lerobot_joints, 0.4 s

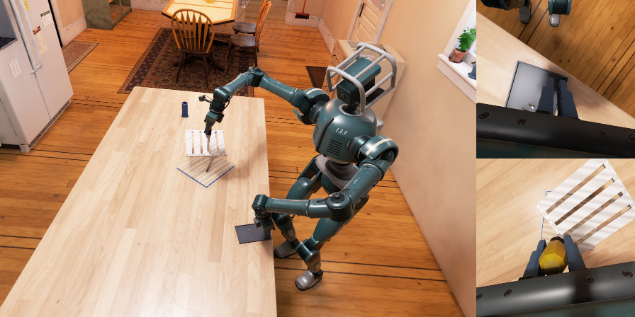R joints 110 54 -103 89 -95 90 -101, 538 -360 294, 20 -20 -96, -72 -70 -1, 28. L joints 82 22 -109 75 -78 79 41, 457 125 44, -30 3 -95, 15 99 -2, 8. Torso joints 394. Base. Camera 1070 781 1180, -41 -65 -64, -88 47 9
{"right_j1.pos": 109.9, "right_j2.pos": 54.2, "right_j3.pos": -103.0, "right_j4.pos": 89.1, "right_j5.pos": -94.7, "right_j6.pos": 90.1, "right_j7.pos": -100.8, "right_grip.pos": 25, "left_j1.pos": 82.2, "left_j2.pos": 22.3, "left_j3.pos": -109.5, "left_j4.pos": 74.7, "left_j5.pos": -78.2, "left_j6.pos": 78.6, "left_j7.pos": 41.0, "left_grip.pos": 7, "t1.pos": 393.7, "forward.pos": 0.0, "left.pos": 0.0, "turn_left.pos": 0.0}

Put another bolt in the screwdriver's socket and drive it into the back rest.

{"right_j1.pos": 109.4, "right_j2.pos": 54.2, "right_j3.pos": -103.3, "right_j4.pos": 89.3, "right_j5.pos": -95.3, "right_j6.pos": 89.7, "right_j7.pos": -100.6, "right_grip.pos": 13, "left_j1.pos": 81.0, "left_j2.pos": 21.5, "left_j3.pos": -110.0, "left_j4.pos": 73.0, "left_j5.pos": -78.5, "left_j6.pos": 78.3, "left_j7.pos": 41.8, "left_grip.pos": 8, "t1.pos": 393.8, "forward.pos": -0.1, "left.pos": -0.2, "turn_left.pos": 0.0}
